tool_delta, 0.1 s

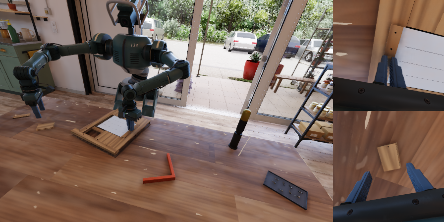R -631 467 686, 0 100 0, 40 0 -92, 70. L -151 511 657, 1 100 1, -89 1 45, 7. Base. Camera 563, 4 51 86, 100 -8 0

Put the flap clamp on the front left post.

R500500500 L500500501500499500515 B500500500
